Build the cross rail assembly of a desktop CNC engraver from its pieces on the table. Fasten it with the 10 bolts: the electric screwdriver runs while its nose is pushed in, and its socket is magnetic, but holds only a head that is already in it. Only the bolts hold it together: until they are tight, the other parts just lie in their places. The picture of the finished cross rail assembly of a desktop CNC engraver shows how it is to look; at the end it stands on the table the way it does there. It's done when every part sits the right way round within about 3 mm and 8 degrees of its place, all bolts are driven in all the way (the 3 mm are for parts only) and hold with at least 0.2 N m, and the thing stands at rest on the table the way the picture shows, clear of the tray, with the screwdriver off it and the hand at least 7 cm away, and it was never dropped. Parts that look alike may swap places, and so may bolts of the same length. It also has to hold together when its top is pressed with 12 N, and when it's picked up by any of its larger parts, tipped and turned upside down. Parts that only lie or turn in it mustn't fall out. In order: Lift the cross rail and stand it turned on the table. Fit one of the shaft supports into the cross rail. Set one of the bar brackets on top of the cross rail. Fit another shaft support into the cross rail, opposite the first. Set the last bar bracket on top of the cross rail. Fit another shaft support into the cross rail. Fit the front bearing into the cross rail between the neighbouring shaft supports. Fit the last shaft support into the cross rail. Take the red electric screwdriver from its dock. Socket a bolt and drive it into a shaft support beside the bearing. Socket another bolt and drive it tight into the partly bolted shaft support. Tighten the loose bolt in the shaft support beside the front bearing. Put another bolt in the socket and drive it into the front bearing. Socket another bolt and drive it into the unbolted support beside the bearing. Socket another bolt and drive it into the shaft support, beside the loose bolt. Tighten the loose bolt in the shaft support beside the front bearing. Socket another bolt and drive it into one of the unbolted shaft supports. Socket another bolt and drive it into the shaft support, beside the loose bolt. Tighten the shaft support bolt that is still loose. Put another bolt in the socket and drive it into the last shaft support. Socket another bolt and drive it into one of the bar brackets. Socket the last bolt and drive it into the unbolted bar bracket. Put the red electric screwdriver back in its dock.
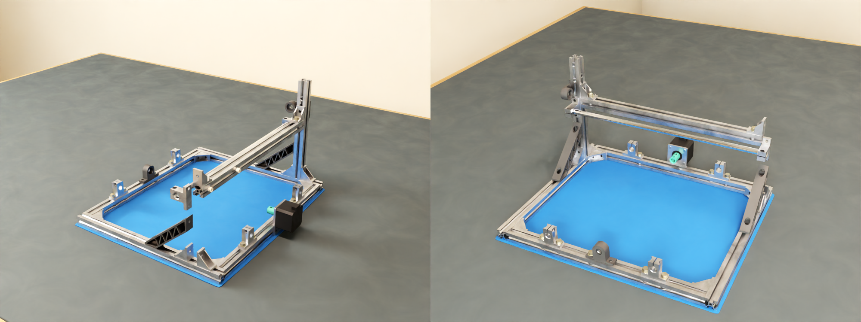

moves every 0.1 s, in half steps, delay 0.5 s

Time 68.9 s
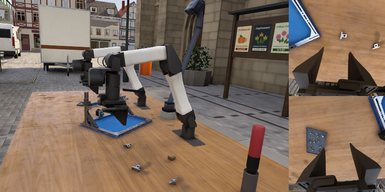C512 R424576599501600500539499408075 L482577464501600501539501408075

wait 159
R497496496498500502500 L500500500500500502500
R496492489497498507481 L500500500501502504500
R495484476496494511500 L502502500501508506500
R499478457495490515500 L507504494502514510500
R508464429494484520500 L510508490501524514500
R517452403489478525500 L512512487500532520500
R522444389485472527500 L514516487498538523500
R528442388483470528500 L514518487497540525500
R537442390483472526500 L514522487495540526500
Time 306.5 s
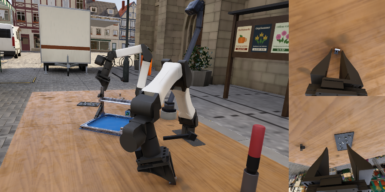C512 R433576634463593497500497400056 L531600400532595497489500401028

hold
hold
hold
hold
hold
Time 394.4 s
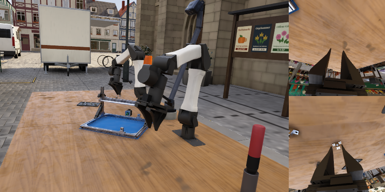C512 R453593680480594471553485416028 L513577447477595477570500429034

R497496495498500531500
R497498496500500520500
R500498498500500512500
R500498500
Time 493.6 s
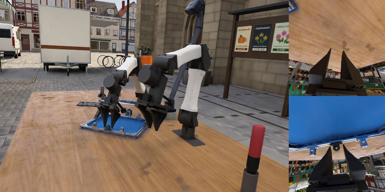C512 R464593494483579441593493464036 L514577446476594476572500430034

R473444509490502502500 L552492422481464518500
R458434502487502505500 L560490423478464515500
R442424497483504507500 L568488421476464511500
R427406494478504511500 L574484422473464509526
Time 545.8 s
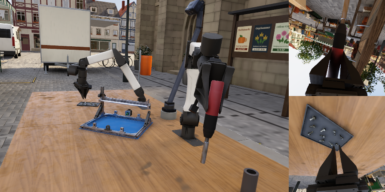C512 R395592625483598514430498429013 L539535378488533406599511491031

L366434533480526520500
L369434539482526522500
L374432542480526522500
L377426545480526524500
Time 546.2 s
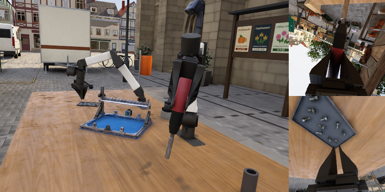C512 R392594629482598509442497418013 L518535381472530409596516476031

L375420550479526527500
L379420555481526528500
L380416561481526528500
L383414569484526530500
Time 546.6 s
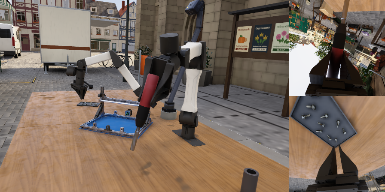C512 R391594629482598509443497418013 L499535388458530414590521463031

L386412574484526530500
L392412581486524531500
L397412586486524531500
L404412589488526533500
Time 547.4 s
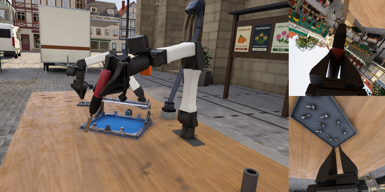C512 R391594629482598509443497418013 L461535414430527434571532437031

L419418612496526531500
L426416617497526533500
L430414620497526535500
L439412621499526537500
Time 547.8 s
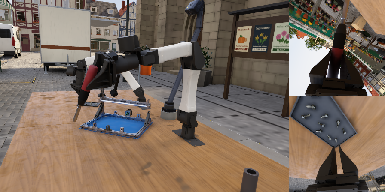C512 R391594629482598509443497418013 L448533431419523446559537428031

L447412621501526536500
L451416622503526534500
L454424624504526532500
L456428625506526531500
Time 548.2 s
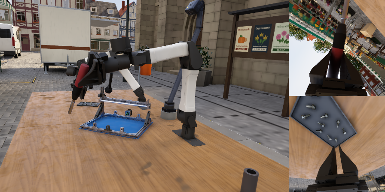C512 R391594629482598509443497418013 L437534450411523460546542422031

L460426626506524531500
L469418627509524533500
L475410630509526533500
L482404632511526533500
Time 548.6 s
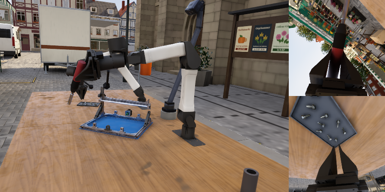C512 R391594629482598509443497418013 L430532471405518475531547417031

L489402635511526534500
L493402638513526534500
L500402639515526534500
L505408636517526531500
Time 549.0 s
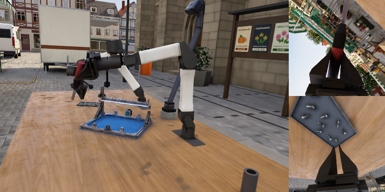C512 R391594629482598509443497418013 L425534492402518490518551416031

L511412633519524531500
L516410627519524531500
L520410627520524529500
L527422625520524527500
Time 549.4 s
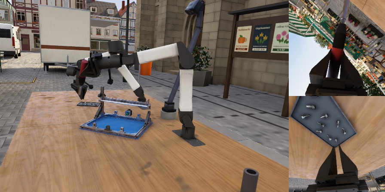C512 R391594629482598509443497418013 L425532514401516506504555417031

L531434624519524523500
L537444621520524520500
L542456616520524516500
L545476609519522513500
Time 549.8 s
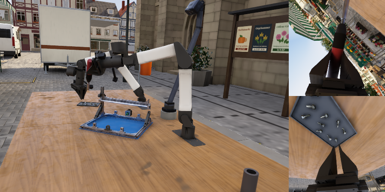C512 R391594629482598509443497418013 L429532536403514522491560420031

L544498607516520509500
L545512603515520505500
L542514598513518505500
L535500581514516507500
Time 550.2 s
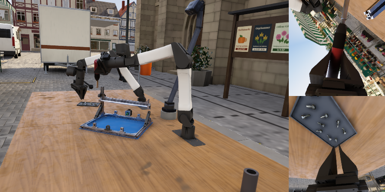C512 R391594629482598509443497418013 L435533556408514536480564425031

L525484564516512509500
L513462542
L504448528
L496438519518502517500
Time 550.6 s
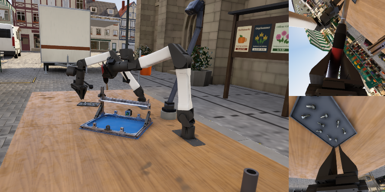C512 R391594629482598509443497418013 L444543573414519547476566429031

hold
hold
hold
hold
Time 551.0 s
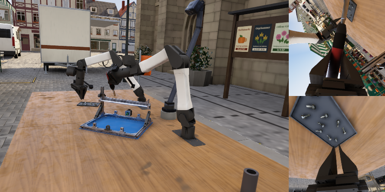C512 R391594629482598509443497418013 L449551581418524552475567430031

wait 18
R496506501 L490430512518500519500
R500510502500502500500 L488422511
R503524504500504498500 L490420510517500521500
R507538505499506496500
R509542506
R506542507502504498500
R505536503502504498500
R504532501
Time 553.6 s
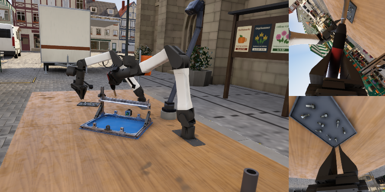C512 R391595630481598509442496418013 L450551582418524553474567430031

R503526504
R502522502
hold
hold
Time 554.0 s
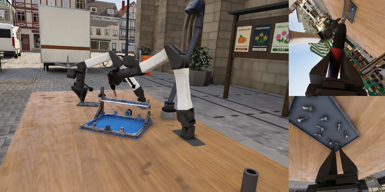C512 R392600630482598509441497419013 L450551582418524552474567430031

R505516503502502498487
hold
hold
R505516503501502496500
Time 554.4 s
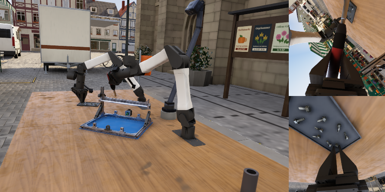C512 R392601630482598509441497419013 L450551582418524552474567430031

hold
hold
hold
hold
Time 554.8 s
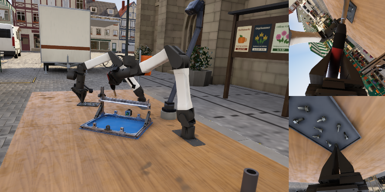C512 R392601630481598509441496420002 L450551582418524552474567430031

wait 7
R504514501
R502504500500500498500
R500494500500500500500
R498482498500500502500
R496470501
R496458501499502504500
R498454500497504505500
R512462498494506501500
R524472499491508498500
R536478499487512495500
R551486500482518491500
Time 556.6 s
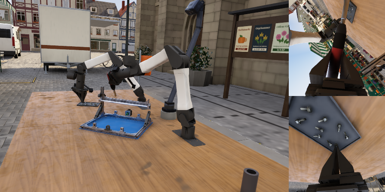C512 R392599630482598509441497420002 L450551582418524552474567430031

R567490499479522486500
R576492495474526483500
R584492491472528481500
R589492486470530482500
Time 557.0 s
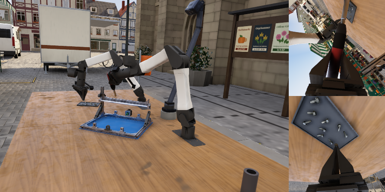C512 R395595629484599506438494422002 L450551582418524552474567430031

R589492484472532481500
R586490483472532481500
R582488479472532483500
R581486477472532483500
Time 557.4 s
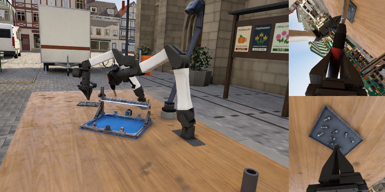C512 R406595629493600494427491432002 L450551582418524552474567430031

R583484475472534481500
R581482475472534481500
R581482475472534481500
R578480474472534481500
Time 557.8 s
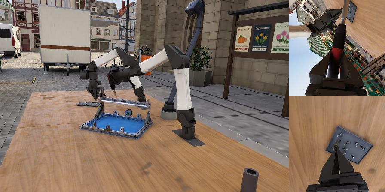C512 R421594626502598478415490448002 L450551582418524552474567430031

R573482469474534481500
R569484466473534479500
R564486463473534479500
R560486465471534479500
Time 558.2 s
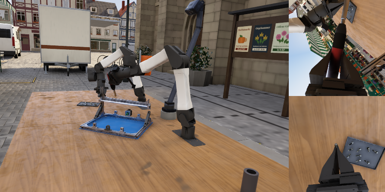C512 R434592622507592462406493467002 L450551582418524552474567430031

R556484466472534481500
R550484465474532483500
R541480463478526484500
R529478463483518487500
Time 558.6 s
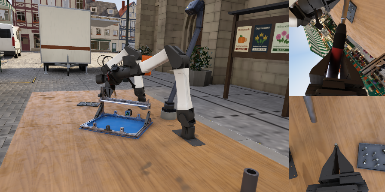C512 R446590617508584447401501486002 L450551582418524552474567430031

R513476473488512492500
R504476479493508497500
hold
R504490491
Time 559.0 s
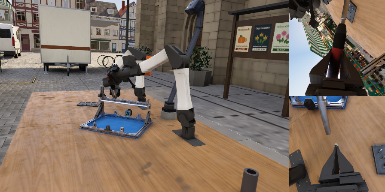C512 R455588611506575434401510502002 L450551582418524552474567430031

hold
hold
hold
hold
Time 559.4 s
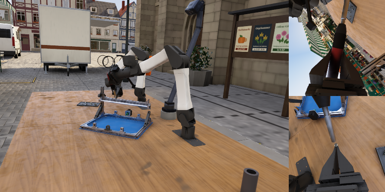C512 R456584608504572431401513507002 L450551582418524552474567430031

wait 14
R507494494
R509494494495500497500
R507490493
R502488489498500498500
R500486488498500500500 L490424510516500519500
R500484488 L492428512516502517500
R500486490496502501500 L495428515
R502490487494500501500 L498430519518504517500
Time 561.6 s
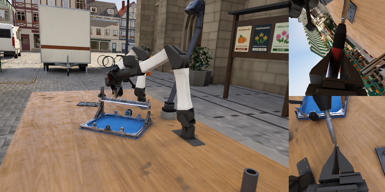C512 R456584608504572430401513507002 L450551582418524552474567430031

L498428521518506517500
R501490485492500500500 L500426522520506516500
R502488487 L501428524
R501486485 L503432524519508514500
